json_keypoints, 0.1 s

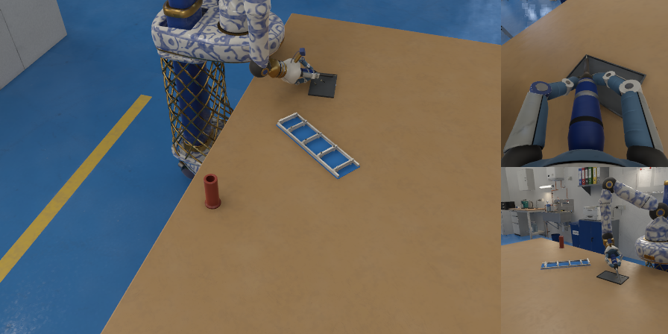R 376 -81 49, 57 69 -44, 35 -69 -64, 20, tips 0 -17 145, 22 10 146, -10 8 145. Base. Camera 664 -1565 1056, -24 67 -71, 94 33 -1
{"arm": {"points": [307.6, -164.1, 102.6, 368.7, -67.0, 62.2, 382.5, -94.5, 36.7], "thumb": [0.0, -17.0, 145.4], "index": [22.0, 9.8, 146.2], "middle": [-10.3, 7.8, 145.5]}, "base": [0.0, 0.0, 0.000]}

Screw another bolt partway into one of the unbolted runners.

{"arm": {"points": [308.5, -162.9, 103.0, 371.6, -65.8, 65.4, 380.7, -92.3, 35.0], "thumb": [1.0, 10.0, 128.5], "index": [-17.8, -10.4, 116.2], "middle": [23.6, -9.7, 114.5]}, "base": [0.1, 0.2, 0.000]}
